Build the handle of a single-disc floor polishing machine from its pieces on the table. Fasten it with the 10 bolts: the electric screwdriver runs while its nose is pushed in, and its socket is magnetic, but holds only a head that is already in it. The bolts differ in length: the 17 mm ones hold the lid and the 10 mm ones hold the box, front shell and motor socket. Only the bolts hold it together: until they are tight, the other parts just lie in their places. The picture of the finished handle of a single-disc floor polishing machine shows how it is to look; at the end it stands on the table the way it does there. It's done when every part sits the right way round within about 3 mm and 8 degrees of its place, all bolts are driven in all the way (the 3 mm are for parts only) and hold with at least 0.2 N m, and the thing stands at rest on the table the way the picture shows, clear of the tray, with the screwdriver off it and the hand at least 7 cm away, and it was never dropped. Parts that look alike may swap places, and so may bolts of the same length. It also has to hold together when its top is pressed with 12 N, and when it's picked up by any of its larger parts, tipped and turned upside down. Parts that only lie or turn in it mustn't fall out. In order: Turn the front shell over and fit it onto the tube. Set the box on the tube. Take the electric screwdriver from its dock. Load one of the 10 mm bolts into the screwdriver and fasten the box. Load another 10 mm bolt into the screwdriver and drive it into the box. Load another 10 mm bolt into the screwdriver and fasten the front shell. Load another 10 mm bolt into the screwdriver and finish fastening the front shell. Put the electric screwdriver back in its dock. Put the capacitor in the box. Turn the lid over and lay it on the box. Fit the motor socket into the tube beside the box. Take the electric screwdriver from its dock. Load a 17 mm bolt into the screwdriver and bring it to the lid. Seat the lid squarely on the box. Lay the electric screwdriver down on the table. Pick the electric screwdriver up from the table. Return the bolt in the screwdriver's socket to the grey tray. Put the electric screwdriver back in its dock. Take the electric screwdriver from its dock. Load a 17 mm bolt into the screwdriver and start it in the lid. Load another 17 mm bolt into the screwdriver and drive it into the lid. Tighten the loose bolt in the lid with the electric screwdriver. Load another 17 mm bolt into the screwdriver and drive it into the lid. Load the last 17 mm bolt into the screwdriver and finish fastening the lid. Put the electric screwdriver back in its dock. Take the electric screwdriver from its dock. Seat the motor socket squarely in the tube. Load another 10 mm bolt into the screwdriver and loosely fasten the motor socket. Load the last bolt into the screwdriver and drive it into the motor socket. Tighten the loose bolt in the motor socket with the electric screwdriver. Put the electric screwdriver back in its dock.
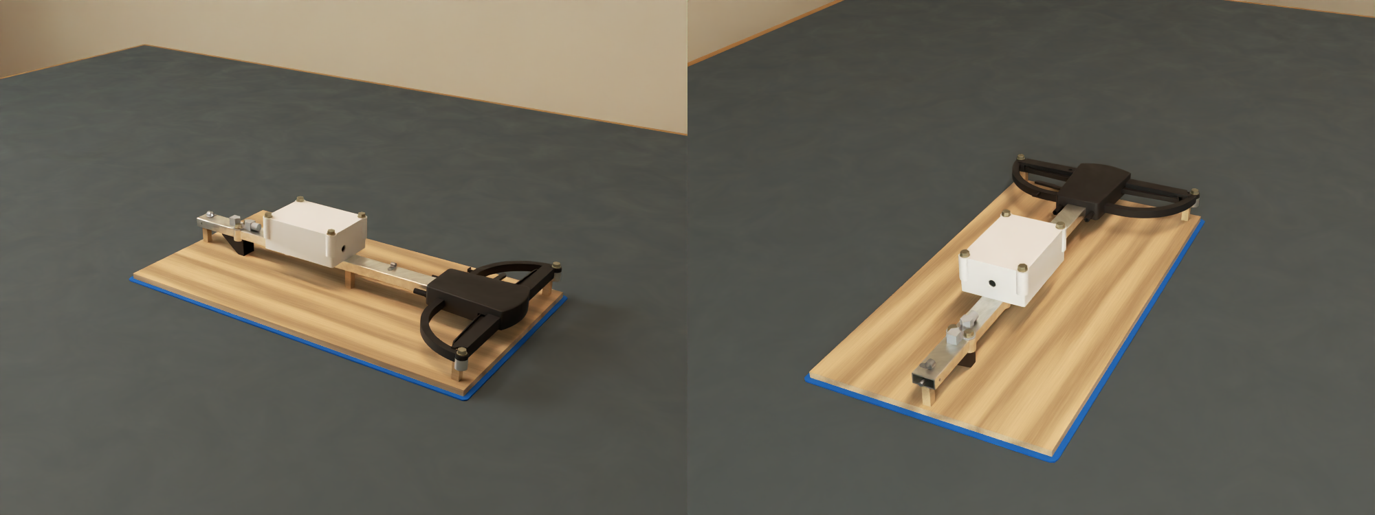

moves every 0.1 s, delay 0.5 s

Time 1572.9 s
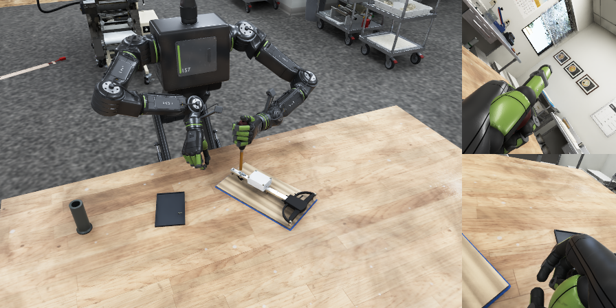C538 R474712492528595485485489402001t518535606i518559608m506543574r490540566l478539560e399643505 L495668497403487480478511597000t568406579i522460577m505466569r489468568l471454576e575679594

R481500459503483510500
R484506470503488508500e497505501
R491507483501493505500
R496507494500497502500 L500498501
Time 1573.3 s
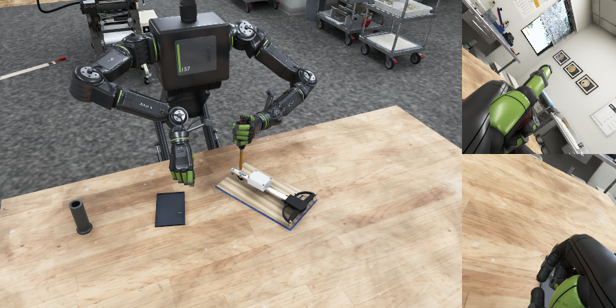C538 R465713473512599494512493401001t518535606i518559608m506543574r490540566l478539560e387634507 L495668497403487480478511597000t568406579i522460577m505466569r489468568l471454576e574679595

Lr500499496
R500501502500499500500
hold
hold
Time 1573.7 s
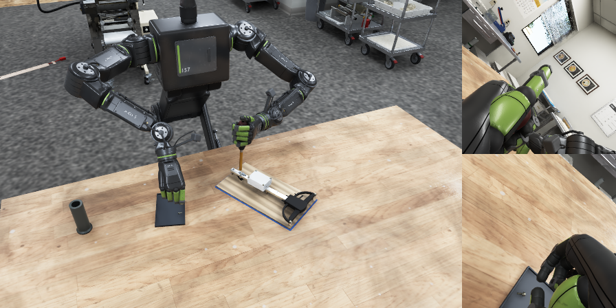C538 R458715458500600500532500405001t518535606i518559608m506543574r490540566l478539560e385634508 L495668497403487480478511597000t568406579i522460577m505466569r489468568l471454576e575680595

hold
hold
hold
hold
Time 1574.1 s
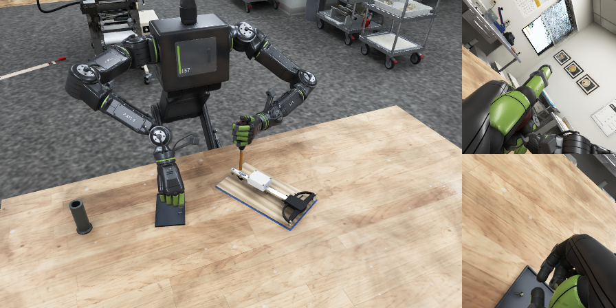C538 R458716458500600500533500405001t518535606i518559608m506543574r490540566l478539560e385634508 L495668497403487480478511597000t568406579i522460577m505466569r489468568l471454576e575679595

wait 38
R500500501
R500504501
R500509501500499500500
R500515500500498500500
R500520500500498500500
R499521501
R498518501500499500500
R499514501
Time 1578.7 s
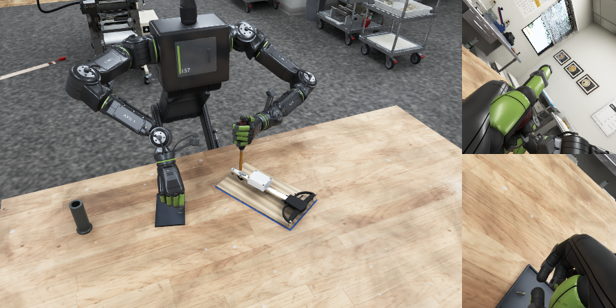C538 R458718459500600500533500406001t518535606i518559608m506543574r490540566l478539560e386636508 L495668497403487480478511597000t568406579i522460577m505466569r489468568l471454576e575679595

R500510502
R501505501
R501503501
Ri500501501
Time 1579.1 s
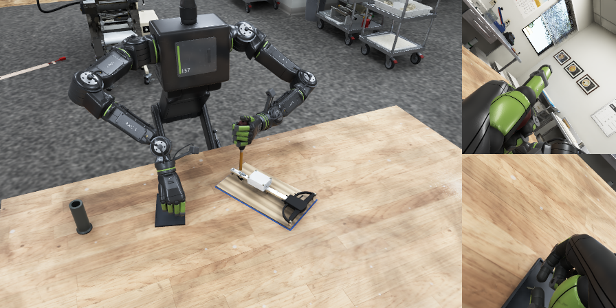C538 R458727458500600500535500406001t518535606i518559608m506543574r490540566l478539560e387641507 L495668497403487480478511597000t568406579i522460577m505466569r489468568l471454576e575679595

hold
Ri499502502
Rt499500501i499503502
hold
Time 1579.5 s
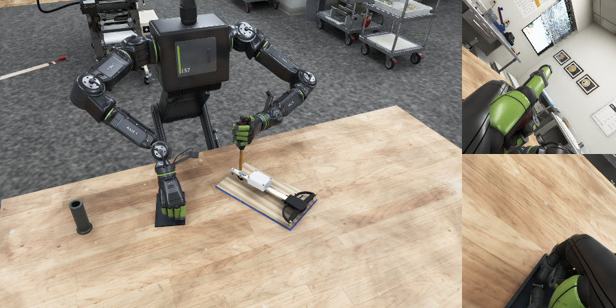C538 R458730458500600500535500406000t518535606i519557607m506543574r490540566l478539560e388643507 L495668497403487480478511597000t568406579i522460577m505466569r489468568l471454576e575679595

hold
R501502502i499503502
Rt501501500i500500501
Rt501503499i500498500m500500498r500501499l500500498
Rt501505497i501495498m500500497r500500497l501500497
R500502503t501505497m500500497
Rm500500497r500500497l501501497
Rt500501500i500499500m500500497r500500497
R500501503t500500501i500499501m500500497r500500497l500500498
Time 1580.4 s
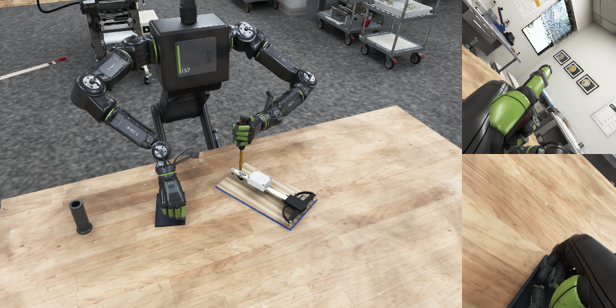C538 R458730458500600500535500406000t518537606i519557607m506544574r490540565l478539559e388643507 L495668497403487480478511597000t568406579i522460577m505466569r489468568l471454576e575679594

Rm500500497r500500497l500500498
Rt500501500i500498500m500500497r500501498
Rt500503500l500501498
Rt500503499i500497499m500501498r499501499
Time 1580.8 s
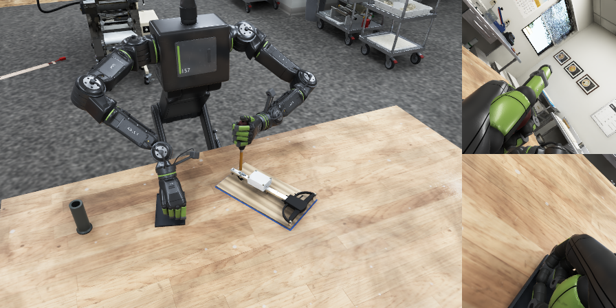C538 R458730458500600500535500406000t518540604i519554605m506544569r490540561l479540555e388643507 L495668497403487480478511597000t568406579i522460577m505466569r489468568l471454576e575679595

R500500503t500504499m500501498r499501498l500501498e503497499
R499498503i501496499m500501498
R499496502r500501498l500501499
R499494501i501495498r500501499
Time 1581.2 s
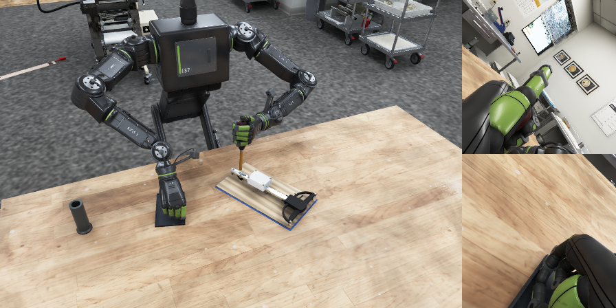C538 R458730458500600500535500406000t518540604i519554606m506544566r490541559l479540553e388643507 L495668497403487480478511597000t568406579i522460577m505466569r489468568l471454576e575679595

R499490501t500504498m500500499
R500490501r500501499
R500494501t500505498
hold
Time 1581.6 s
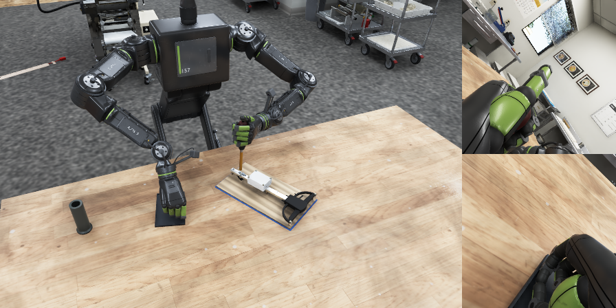C538 R458729458500600500536500407000t518541605i519554607m506545563r490542557l478542551e388642507 L495668497403487480478511597000t568406579i522460577m505466569r489468568l471454576e575679595

Ri501495497
hold
hold
hold
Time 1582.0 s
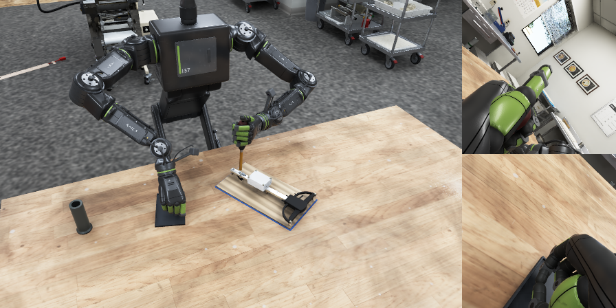C538 R458727459500600500536500407000t518541605i519554607m506545563r490543556l478542551e387640507 L495668497403487480478511597000t568406579i522460577m505466569r489468568l471454576e575679595

hold
hold
hold
hold
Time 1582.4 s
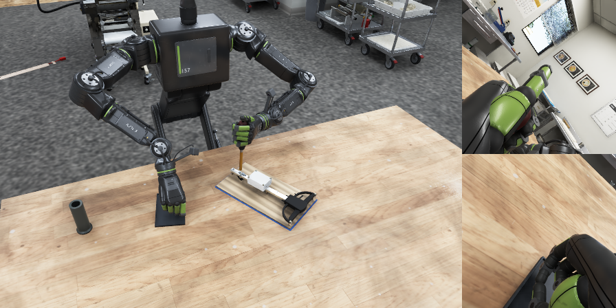C538 R458727459500600500536500407000t518541605i519554607m506545563r490543556l478542551e387640507 L495668497403487480478511597000t568406579i522460577m505466569r489468568l471454576e575679595

hold
hold
hold
hold
hold
hold
hold
hold
R500498501
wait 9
Rt501504498
hold
hold
hold
hold
hold
hold
hold
